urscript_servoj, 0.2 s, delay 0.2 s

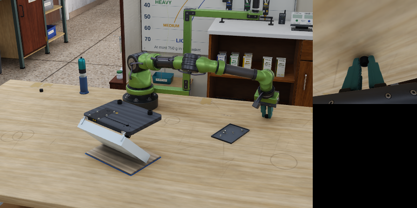R joints -57 76 64 57 -66 78 -87, 1 588 19, -36 10 -93, -26 -97 0, 17. Camera 1824 575 840, -88 -24 -40, -26 97 -1
servoj([-0.9900, 1.3327, 1.1221, 0.9864, -1.1479, 1.3692, -1.5103])
rq_move(208)

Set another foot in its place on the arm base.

servoj([-0.9802, 1.2870, 1.1261, 0.9961, -1.1346, 1.4076, -1.5149])
rq_move(254)
